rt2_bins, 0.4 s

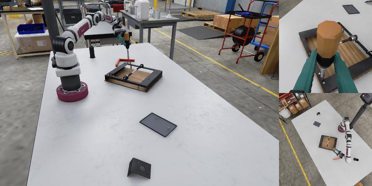R 400 249 194, 22 -84 -50, -97 -24 -3, 30. Camera 53 -998 575, 29 81 -52, 94 -33 1

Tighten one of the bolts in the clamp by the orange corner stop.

0 121 134 124 126 124 128 251
